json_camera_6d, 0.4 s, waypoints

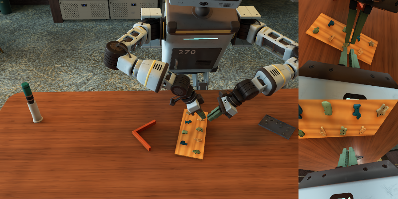R 247 74 1182, 55 64 53, -2 -63 78, 6. L 285 83 1193, -65 60 47, -2 -63 78, 8. Base. Camera 893, 0 -78 -63
{"right": {"position": [0.247, 0.074, 1.182], "rotation": [-0.833, 0.441, 0.336, -0.019, -0.628, 0.778], "gripper": 0.006}, "left": {"position": [0.285, 0.083, 1.193], "rotation": [-0.758, -0.499, -0.419, -0.019, -0.626, 0.780], "gripper": 0.008}, "base": [0.000, 0.000, 0.000]}

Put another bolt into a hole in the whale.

{"right": {"position": [0.204, 0.132, 1.116], "rotation": [-0.966, 0.073, 0.246, 0.143, -0.642, 0.753], "gripper": 0.000}, "left": {"position": [0.360, 0.082, 1.195], "rotation": [-0.749, -0.189, -0.635, -0.312, -0.746, 0.589], "gripper": 0.009}, "base": [0.000, 0.000, 0.000]}
